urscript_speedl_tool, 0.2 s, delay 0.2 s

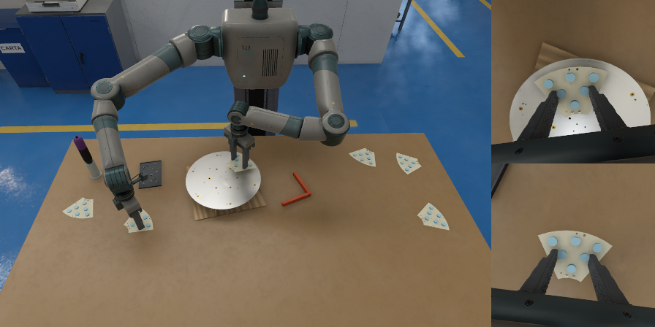R -423 1096 701, 0 100 0, 61 0 -79, 57. L -29 1025 946, -1 100 1, 70 1 -72, 57. Base. Camera 1109, 0 74 67, 100 0 0

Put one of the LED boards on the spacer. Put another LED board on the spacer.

speedl(in_tool([0.000, 0.000, 0.000, 0.00, 0.00, 0.00]), a=5) # right
rq_move(150) # right
speedl(in_tool([-0.001, 0.000, 0.002, 0.00, 0.00, 0.00]), a=5) # left
rq_move(150) # left
set_base([0.000, 0.000, 0.00])
